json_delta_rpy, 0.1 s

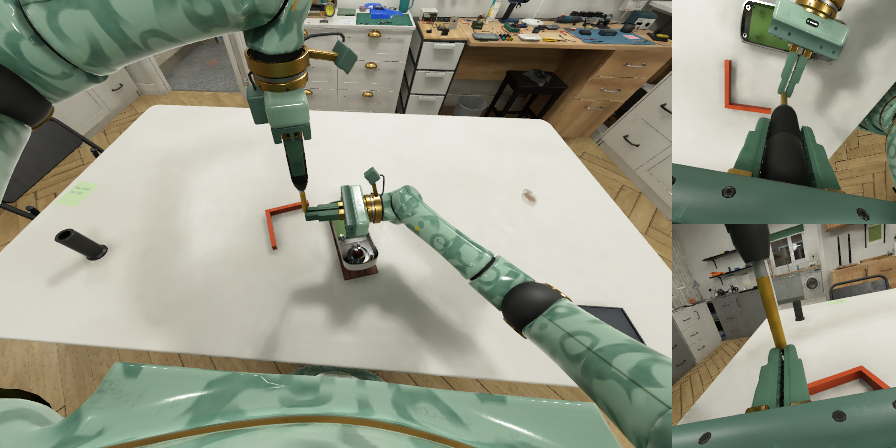R 453 82 915, -17 98 -1, 98 17 0, 3. L 451 92 1064, 1 0 -100, -96 -29 -1, 30. Base. Camera 159 5 1310, 57 4 -82, 7 -100 0

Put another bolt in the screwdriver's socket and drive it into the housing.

{"right": {"position": {"x": -0.1, "y": -0.1, "z": -0.5}, "grip": 0.05}, "left": {"position": {"x": 0.2, "y": 0.1, "z": 2.0}, "grip": 0.13}}
